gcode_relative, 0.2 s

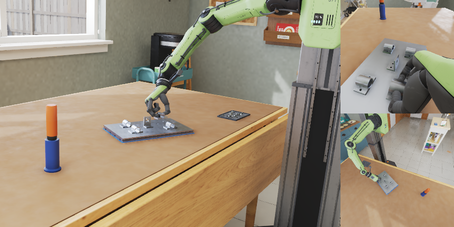R 265 -544 38, 16 48 -86, 91 -40 -5, 9, tips 17 30 106, 18 63 108, 6 45 63, -10 43 56. Base. Camera 1575 343 466, -81 -52 -25, -55 83 5

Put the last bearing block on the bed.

G91 G1 X0.6 Y1.1 Z-6.4 A-2.6 B1.5 C-0.6 S0.0
